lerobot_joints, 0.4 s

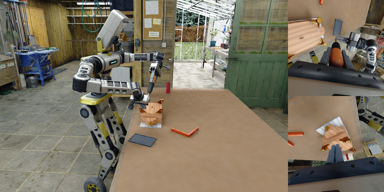R joints 78 65 -91 106 -65 56 -59, 423 -179 158, 3 63 -78, -100 5 0, 2. L joints 89 29 -81 98 -71 61 59, 433 -48 291, -4 -66 -75, -9 -74 66, 34. Torso joints 409. Base. Camera 850 -1301 646, -34 88 -32, 93 36 0
{"right_j1.pos": 78.1, "right_j2.pos": 64.7, "right_j3.pos": -91.0, "right_j4.pos": 105.6, "right_j5.pos": -64.9, "right_j6.pos": 55.5, "right_j7.pos": -58.6, "right_grip.pos": 1, "left_j1.pos": 89.5, "left_j2.pos": 29.0, "left_j3.pos": -81.1, "left_j4.pos": 98.0, "left_j5.pos": -71.0, "left_j6.pos": 60.9, "left_j7.pos": 59.4, "left_grip.pos": 31, "t1.pos": 409.3, "forward.pos": 0.0, "left.pos": 0.0, "turn_left.pos": 0.0}

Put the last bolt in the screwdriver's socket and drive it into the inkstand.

{"right_j1.pos": 77.5, "right_j2.pos": 65.0, "right_j3.pos": -90.7, "right_j4.pos": 105.4, "right_j5.pos": -64.0, "right_j6.pos": 55.2, "right_j7.pos": -60.0, "right_grip.pos": 0, "left_j1.pos": 89.1, "left_j2.pos": 28.9, "left_j3.pos": -81.3, "left_j4.pos": 98.3, "left_j5.pos": -71.5, "left_j6.pos": 60.1, "left_j7.pos": 59.6, "left_grip.pos": 22, "t1.pos": 409.4, "forward.pos": 0.0, "left.pos": 0.0, "turn_left.pos": 0.0}
